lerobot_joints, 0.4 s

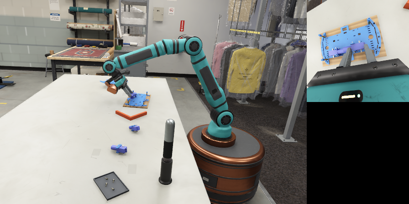R joints -2 26 85 5 107 16, 756 39 64, -60 6 -79, 21 97 -9, 37. Base. Camera 831 1477 534, -15 -93 -34, -99 14 5
{"j1.pos": -1.7, "j2.pos": 25.6, "j3.pos": 84.9, "j4.pos": 4.8, "j5.pos": 106.5, "j6.pos": 15.5, "grip.pos": 34, "forward.pos": 0.0, "left.pos": 0.0, "turn_left.pos": 0.0}

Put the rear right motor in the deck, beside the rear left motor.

{"j1.pos": -1.8, "j2.pos": 25.9, "j3.pos": 85.8, "j4.pos": 4.8, "j5.pos": 105.3, "j6.pos": 15.6, "grip.pos": 25, "forward.pos": 0.0, "left.pos": 0.0, "turn_left.pos": 0.0}
